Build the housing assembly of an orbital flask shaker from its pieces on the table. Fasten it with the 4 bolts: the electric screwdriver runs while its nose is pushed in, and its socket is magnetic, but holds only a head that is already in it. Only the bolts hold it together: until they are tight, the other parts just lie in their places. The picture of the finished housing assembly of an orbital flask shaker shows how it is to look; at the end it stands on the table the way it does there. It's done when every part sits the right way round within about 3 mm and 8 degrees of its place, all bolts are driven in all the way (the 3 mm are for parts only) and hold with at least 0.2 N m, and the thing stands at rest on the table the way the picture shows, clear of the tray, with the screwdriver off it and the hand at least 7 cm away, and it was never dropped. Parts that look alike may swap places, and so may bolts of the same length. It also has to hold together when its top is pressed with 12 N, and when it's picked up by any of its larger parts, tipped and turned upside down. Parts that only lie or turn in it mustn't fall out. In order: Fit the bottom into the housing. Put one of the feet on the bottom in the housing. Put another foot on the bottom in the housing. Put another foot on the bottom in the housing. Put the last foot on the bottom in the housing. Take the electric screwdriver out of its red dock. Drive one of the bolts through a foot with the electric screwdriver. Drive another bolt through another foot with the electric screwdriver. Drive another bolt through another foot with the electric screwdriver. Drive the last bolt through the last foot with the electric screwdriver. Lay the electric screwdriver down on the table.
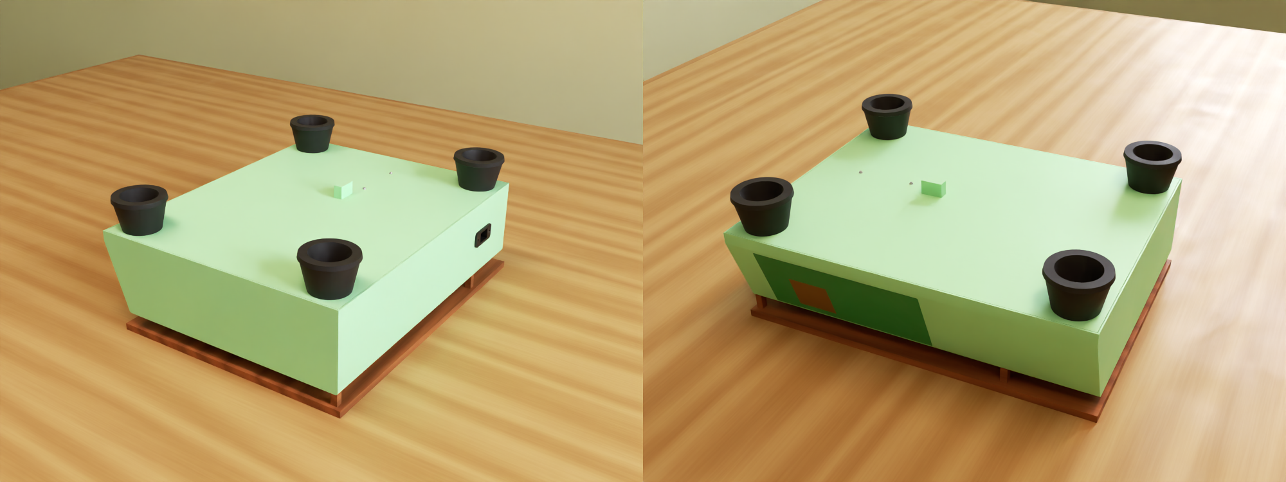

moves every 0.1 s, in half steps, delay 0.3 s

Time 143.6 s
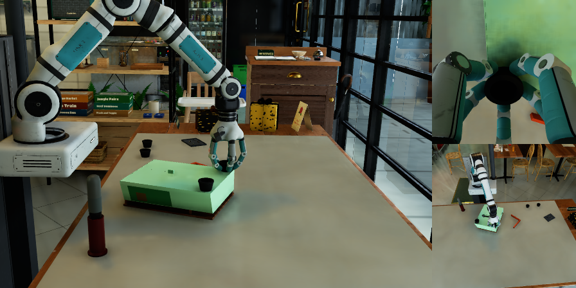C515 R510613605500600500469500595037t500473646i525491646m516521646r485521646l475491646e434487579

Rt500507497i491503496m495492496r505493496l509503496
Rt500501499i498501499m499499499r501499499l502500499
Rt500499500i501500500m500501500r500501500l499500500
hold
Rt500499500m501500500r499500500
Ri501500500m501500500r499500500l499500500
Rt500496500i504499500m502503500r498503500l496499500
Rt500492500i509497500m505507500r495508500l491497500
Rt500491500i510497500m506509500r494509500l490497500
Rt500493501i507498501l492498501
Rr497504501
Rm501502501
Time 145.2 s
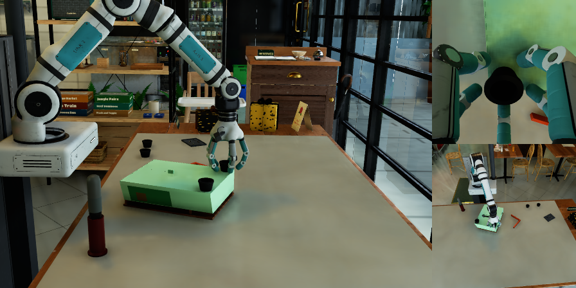C515 R510613605500600500469500595062t500461647i536488647m523532647r477532647l463488647e434486579

R498454497
R501476497
R499492498
hold
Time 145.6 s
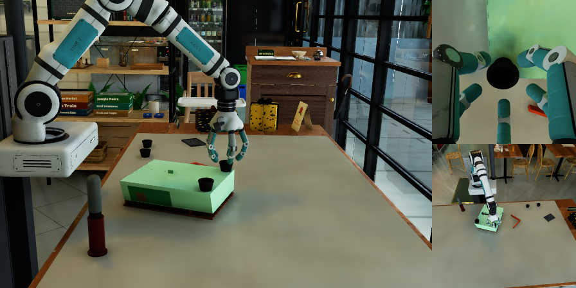C515 R510603605501600500469500595062t500461647i537488647m523532647r477532647l463488647e429482577

hold
hold
hold
hold
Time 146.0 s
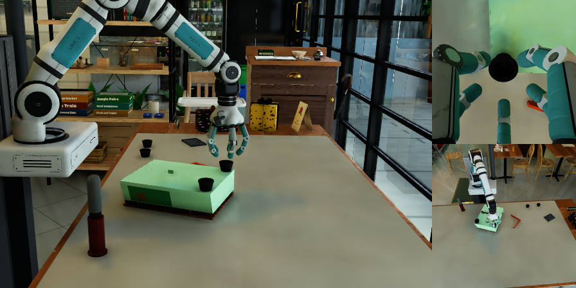C515 R510601605500600500469500595062t500461647i537488647m523532647r477532647l463488647e429482577

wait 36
R497498499
R494494516
R487488539
R479496563
R474514581
R472530589
R474538586
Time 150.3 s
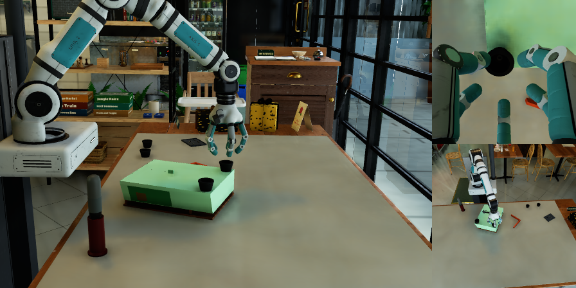C515 R508600611500600500469500595062t500461647i537488647m523532647r477532647l463488647e428482580

R480540565
R484538539
R492524517
R496508505
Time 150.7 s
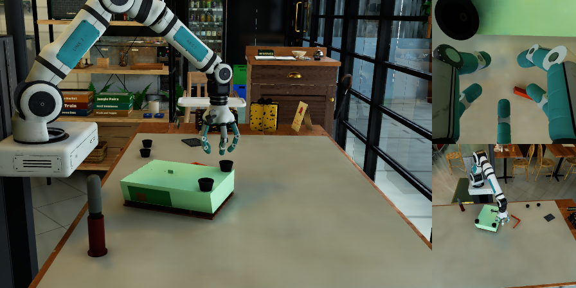C515 R502608631500600499469501595062t500461647i537488647m523532647r477532647l463488647e430487589

hold
hold
hold
hold
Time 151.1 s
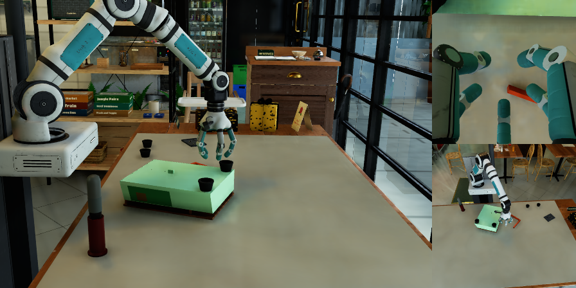C515 R501612634500600500469500595062t500461647i537488647m523532647r477532647l463488647e431488591

B499501500
B497505500
B494509500
B491514500
B488518499
B485522499
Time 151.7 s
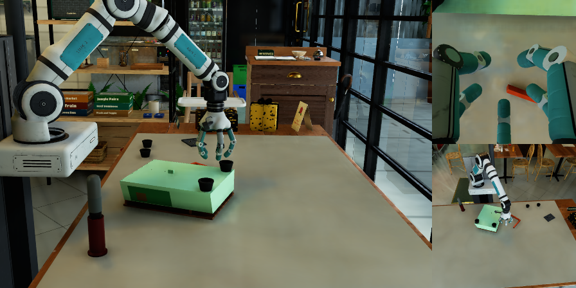C515 R500612635500600500469500595062t500461647i537488647m523532647r477532647l463488647e429488593

B483525500
B481529500
B478532499
B476535499
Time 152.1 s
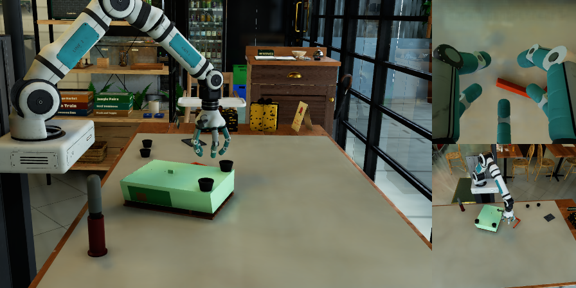C515 R493612645500600500469500595062t500461647i537488647m523532647r477532647l463488647e423488603

B475538499
B473541499
B471543499
B470544500
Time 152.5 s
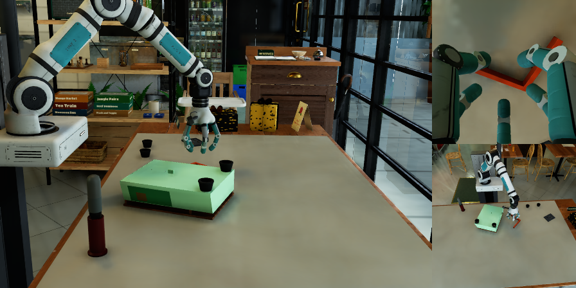C515 R485612658500600500469500595062t500461647i537488647m523532647r477532647l463488647e413488618

B470545500
B469546499
B469547499
B469547499
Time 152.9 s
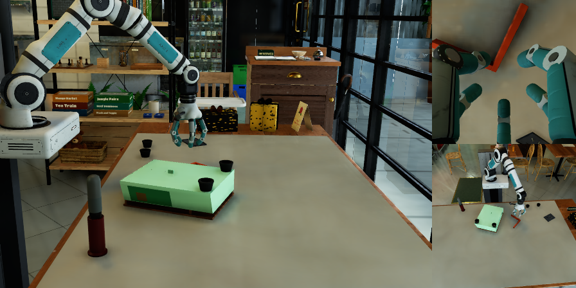C515 R472612677500600500469500595062t500461647i537488647m523532647r477532647l463488647e400488637

B469547499
B469546499
B469545499
B471544499
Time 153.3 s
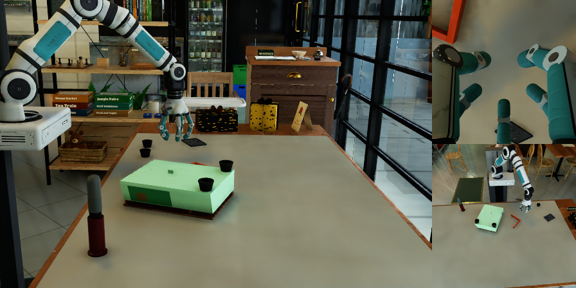C515 R459612697500600500469500595062t500461647i537488647m523532647r477532647l463488647e386488658

B472542499
R499498498 B474539500
B475536500
B477533499
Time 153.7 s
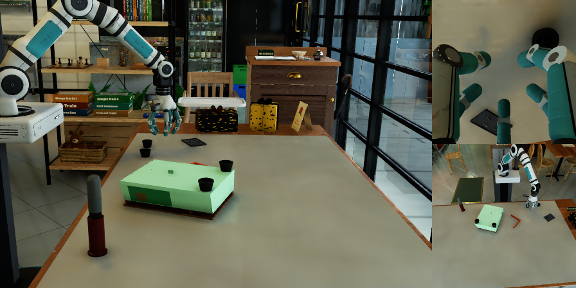C515 R444612719500600500470500595062t500461647i537488647m523532647r477532647l463488647e373488677

B480531499
B482527500
B484523500
B487519499
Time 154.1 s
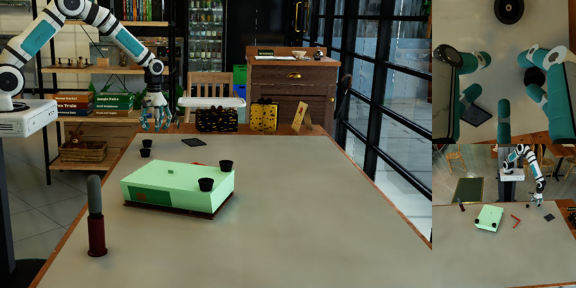C515 R435612732500600500470500595062t500461647i537488647m523532647r477532647l463488647e363488692

B490516499
B493512500
B495507500
hold
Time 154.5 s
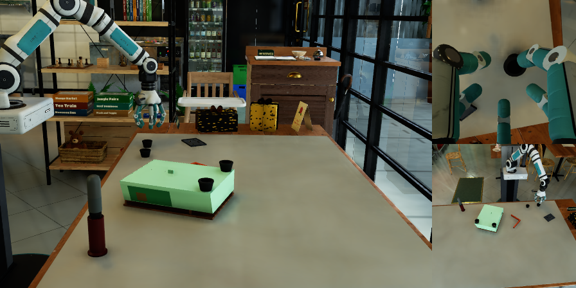C515 R428612742500600500470500595062t500461647i537488647m523532647r477532647l463488647e357488701

hold
hold
hold
hold
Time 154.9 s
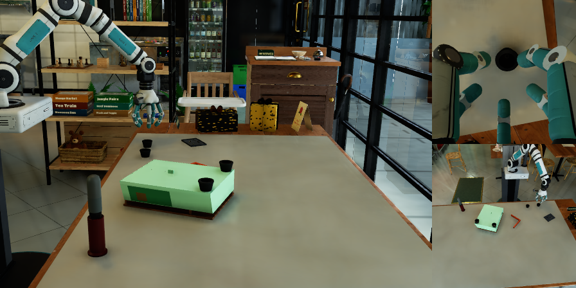C515 R427612744500600500470500595062t500461647i537488647m523532647r477532647l463488647e356488703

hold
hold
hold
hold
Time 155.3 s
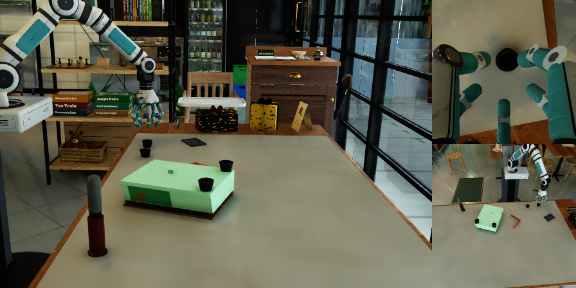C515 R427612744500600500470500595062t500461647i537488647m523532647r477532647l463488647e356488703

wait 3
R497510502
R495530508500498500500
R496542512
R495542510500498500500
R494528506
R496510500
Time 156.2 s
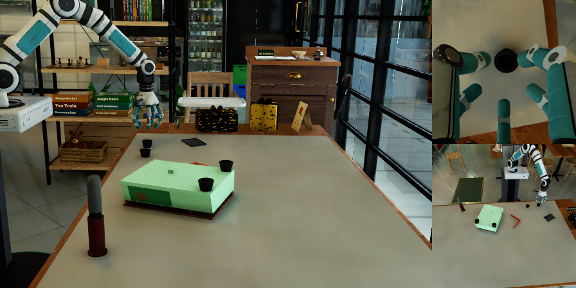C515 R427616746500600500469500595062t500461647i537488647m523532647r477532647l463488647e358491705

R497500499
hold
hold
hold
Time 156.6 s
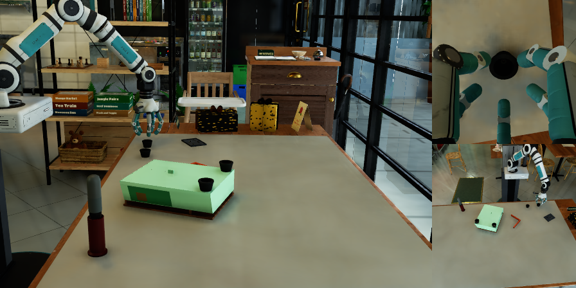C515 R426622747500600500469500595062t500461647i537488647m523532647r477532647l463488647e360493706

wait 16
R499502498
R496520498
R493536497
R495540496
R498536497
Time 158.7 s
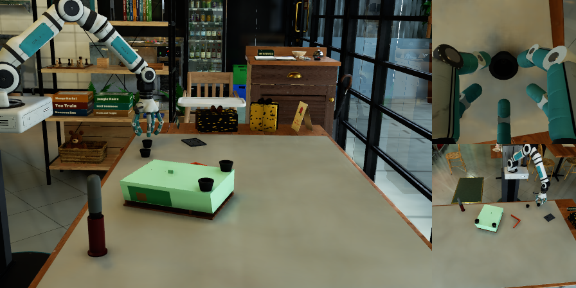C515 R426624747500600500469500595062t500461647i537488647m523532647r477532647l463488647e361494707

R499532498
R499526498
R499514498
hold
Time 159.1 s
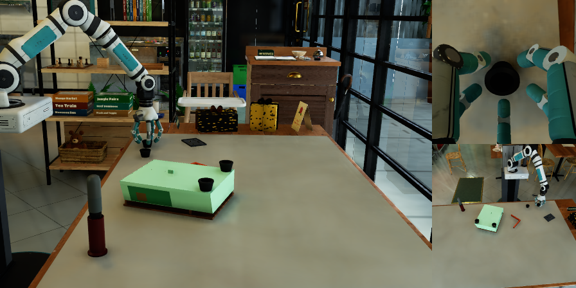C515 R426633747500600500469500595062t500461647i537488647m523532647r477532647l463488647e364498709

hold
Rt500503500i498501500m498497500r502498500l503501500
Rt500506500i494502500m496495500r504495500l506502500
Rt500509500i491503500m494492500r506492500l509503500
Rt500510500i490503500m494491500r507491500l510503500
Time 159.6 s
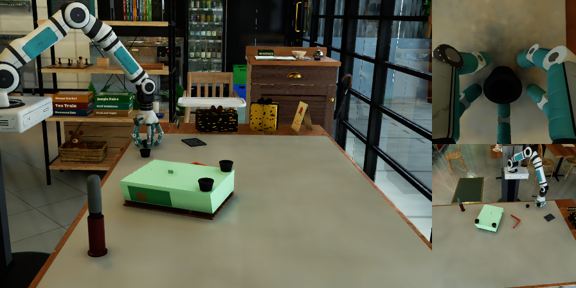C515 R426635747500600500469500595061t500462647i537488647m523531647r477531647l464488647e365499709

Rt500505500i490503500m496495500
Rt500505500i495501500m496495500r503495500l506502500
Rt500501499i499500499m499498499r501498499l502501499
Rt500506497i493502496m495493496r505492496l508503496
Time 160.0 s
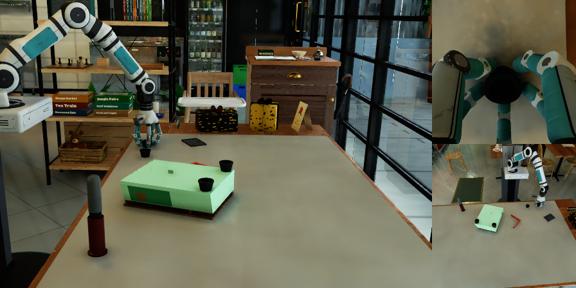C515 R426635747500600500469500595039t500472647i526492647m516522647r484522647l474491647e365499709

Rt500511495i486505493m491487492r509487492l515505492
Rt500513494i483506491m489485490r511484490l518506490
Rm489486491r510485491l517505491
Rm490487492
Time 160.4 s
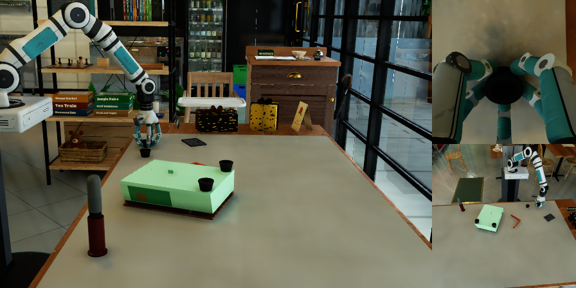C515 R426635747500600500469500595035t500474646i524492646m515520646r485521646l475492646e365499709

Rr510486492
hold
hold
hold
hold
Ri484505493
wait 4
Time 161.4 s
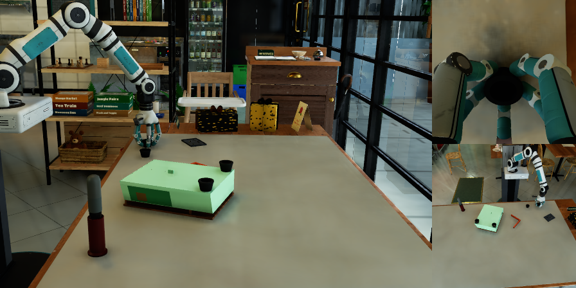C515 R426635747500600500469500595034t500475646i524492646m515520646r485520646l476492646e365499709

hold
hold
hold
hold
Ri484505492
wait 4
Rt500512494
Rm490487493
R500490486
R505474463
R509460437m490487492
R514458415
R517460404l517504492
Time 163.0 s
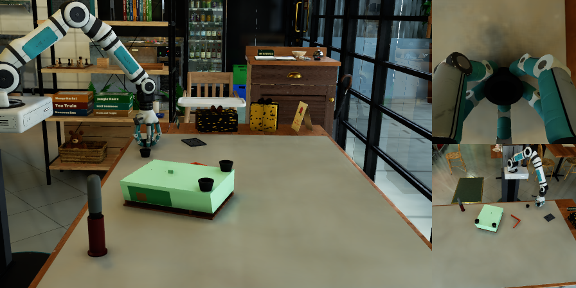C515 R427632743500600500468500595034t500475646i524492646m515520646r486520646l476492646e364497707

R516462402
R515464405
R515468405
R516472402
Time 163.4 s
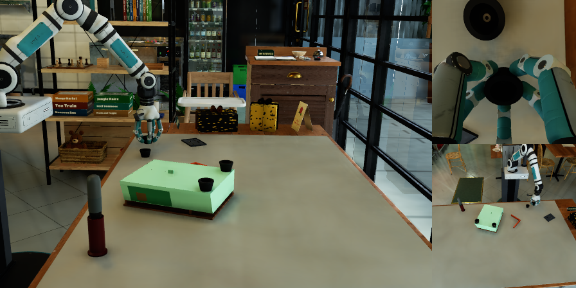C515 R431623721500600500469500595034t500475646i524492646m515520646r486520646l476492646e362490696

R518472398
R519470400
R520474402
R521476403
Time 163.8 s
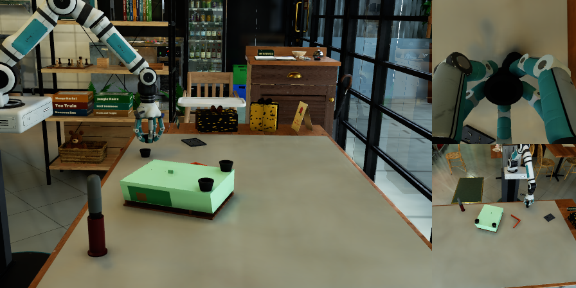C515 R435617702500600500469500595034t500475646i524492646m514520646r486520646l476492646e361486685

R524472404
R524470404
R520472402
R516474399
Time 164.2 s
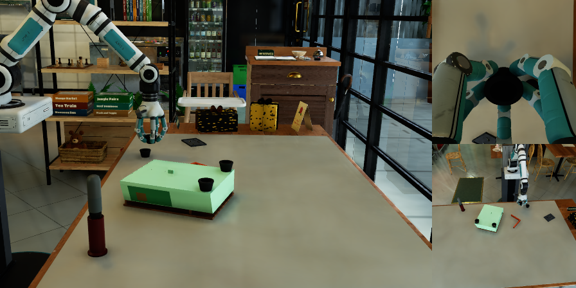C515 R440612681500600500469500595034t500475646i524492646m514520646r486520646l476492646e361485676

R517472401
R517474401500500500500
R516478399
R515480398
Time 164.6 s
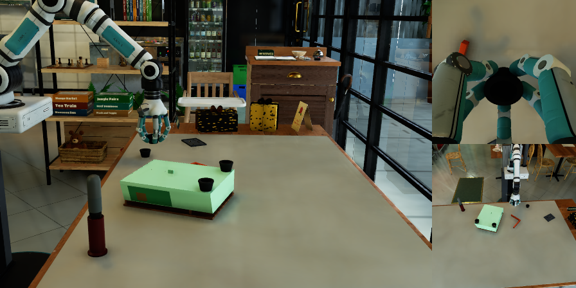C515 R446605657500600500469500595034t500475646i524492646m514520646r486520646l476492646e361486667

R516482399
R515488409
R516494428
R510498453
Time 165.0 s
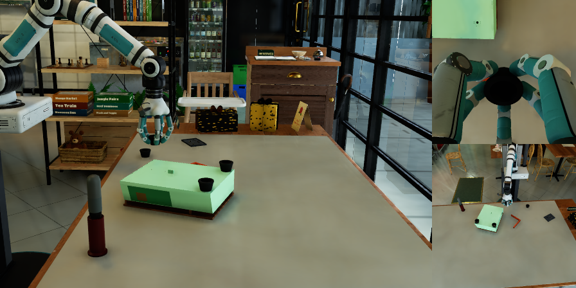C515 R449602637500600501469499595034t500475646i524492646m514520646r486520646l476492646e363489658

R503498479
R500498496
hold
hold
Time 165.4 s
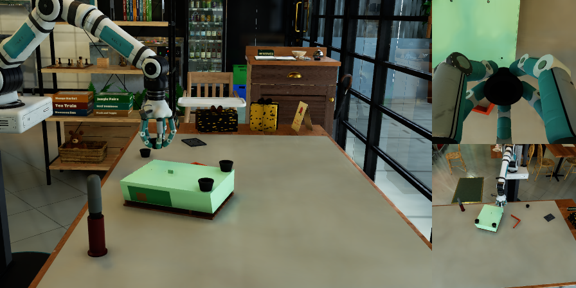C515 R452601626500600501468499595034t500475646i524492646m514520646r486520646l476492646e366492653

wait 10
Rl516505492
hold
hold
R497502499
R499520498
R500536496
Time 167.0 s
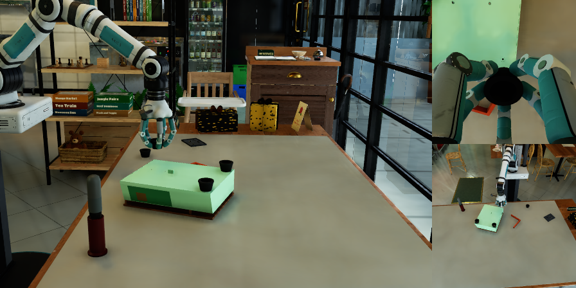C515 R452601626500600500469500595034t500475646i523492646m514520646r486520646l476492646e366492654

R500540496t500512494
R497538495
R497528495
R498518497
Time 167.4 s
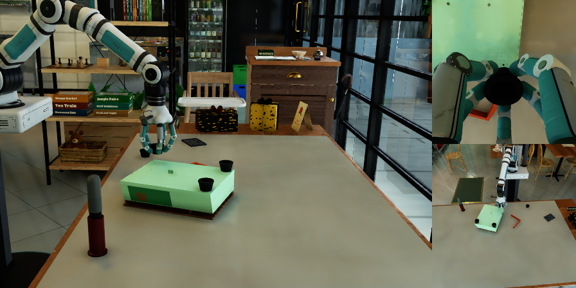C515 R452608625500600500469500595034t500475646i523492646m514520646r486520646l476492646e368495653

R499508498
hold
hold
hold
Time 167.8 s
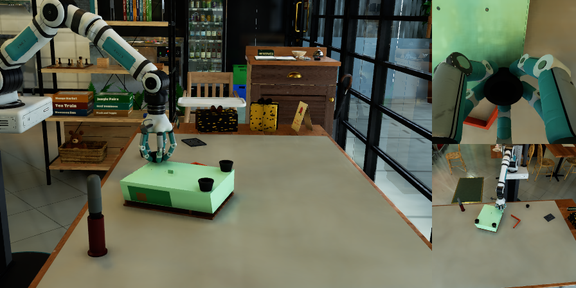C515 R452613625500600500469500595034t500475646i524492646m514520646r486520646l476492646e370497652

hold
Rt500510495i487504494m492490494r508489494l513504494
Rt500504498i495501498m497496498r503496498l505501498
Rt500499500i501500500m500501500r499500500l499500500
hold
Rt500499500m500501500r500501500
Ri501500500m501500500l500500499
Rt500498500i502499500m502502500r499502500l498499500
Rt500494500i507497500m505506500r496506500l494498500
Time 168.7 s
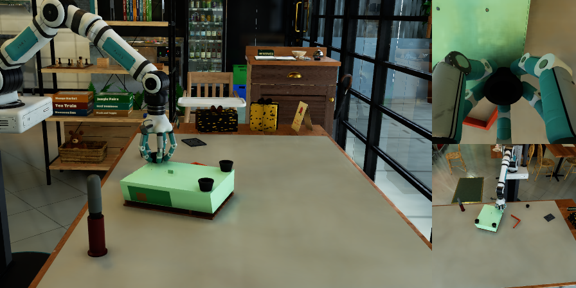C515 R452613625500600500469500595038t500473646i525492646m515522646r484522646l474492646e370497652

Rt500490500i510497500m506509500r493508500l490497500
Ri509497500r494507500l491497500
Rt500495500m503505500
hold
